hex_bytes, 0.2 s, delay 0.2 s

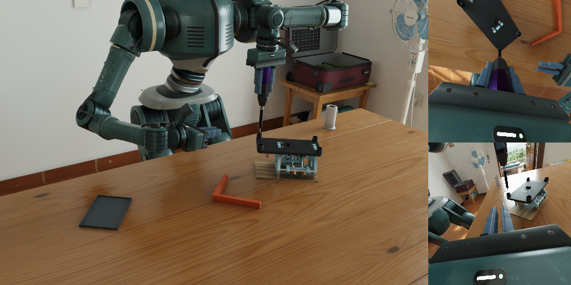R 25 547 1315, 74 14 65, 66 0 -75, 10. L 165 437 1396, 0 100 0, -82 0 -57, 32. Base. Camera 688, 2 40 91, 100 -4 0

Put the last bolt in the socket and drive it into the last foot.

800800800800800800E92802800828800800800FF9800800800
